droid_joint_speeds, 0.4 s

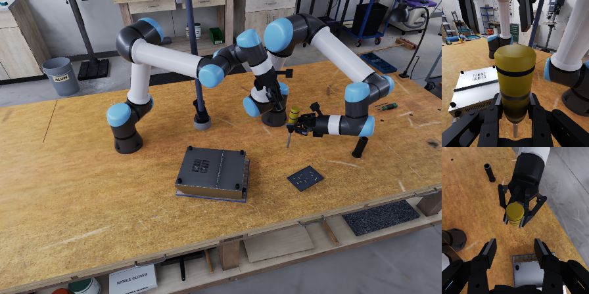R joints 51 20 73 122 84 -11, 406 254 382, 23 44 -87, 89 -46 0, 62. L joints -21 16 92 38 66 9, 437 317 282, -66 -69 -30, -72 69 1, 35. Camera 1235 -185 999, -71 17 -69, 25 97 -2

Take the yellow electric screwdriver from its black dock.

[0.00, 0.00, 0.00, 0.00, 0.00, 0.00, 0.28, 0.11, -0.12, 0.15, 0.06, -0.12, 0.05, 0.99]
